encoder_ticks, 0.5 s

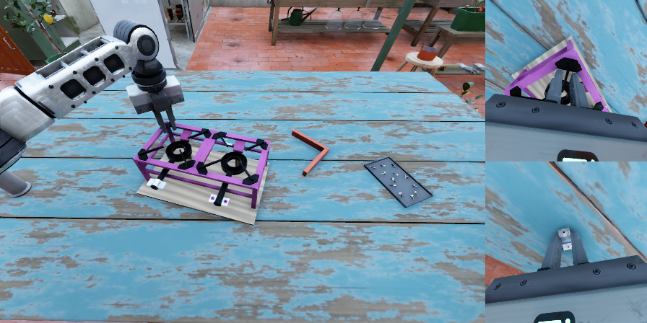R joints -28 67 36 69 69 -88 95, 242 -671 14, -1 0 -100, 79 -61 -1, 18. L joints 72 32 -65 77 71 -101 -111, 534 201 113, 0 0 -100, 49 -87 0, 14. Torso joints 351. Base. Head 0 50. Camera 117 0 460, 64 0 -77, 0 -100 0
1730,2806,2454,2836,2833,1048,3124,18,2870,2415,1309,2919,2861,896,782,14,351,0,0,2048,2047,2616

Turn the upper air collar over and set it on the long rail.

1722,2808,2471,2846,2834,1032,3123,0,2876,2417,1315,2924,2865,889,790,14,351,0,0,2048,2047,2616
